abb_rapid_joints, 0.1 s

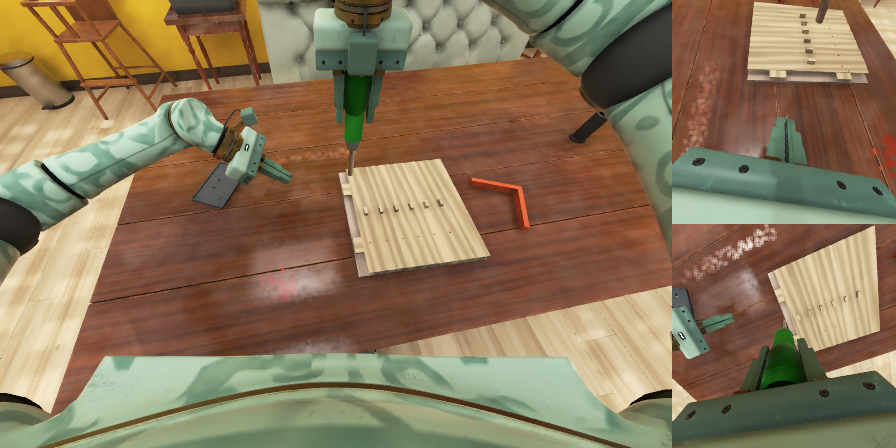R joints 109 13 -76 85 -135 135 23, 509 -30 277, -1 0 -100, 0 -100 0, 37. L joints 74 45 -72 90 -90 70 -84, 542 123 90, 0 -72 -69, -100 6 -7, 2. Torso joints 243. Base. Head 0 60. Camera 175 0 500, 50 0 -87, 0 -100 0
T_ROB_R: MoveAbsJ [108.5,13.2,-75.7,85.1,-135.2,134.9,22.9], vmax, fine, tool0;
T_ROB_R: g_MoveTo 37.4;
T_ROB_L: MoveAbsJ [73.9,45.4,-71.7,90.3,-89.8,69.7,-84.1], vmax, fine, tool0;
T_ROB_L: g_MoveTo 1.7;
Set_torso [242.6];
Set_base [0.0,0.0,0.0];
Set_head [0.1,59.9];

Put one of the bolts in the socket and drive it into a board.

T_ROB_R: MoveAbsJ [108.6,13.2,-75.6,85.1,-135.2,134.9,22.8], vmax, fine, tool0;
T_ROB_R: g_MoveTo 20.3;
T_ROB_L: MoveAbsJ [66.6,41.5,-66.2,91.0,-82.8,62.0,-83.5], vmax, fine, tool0;
T_ROB_L: g_MoveTo 0.0;
Set_base [0.0,0.1,0.0];
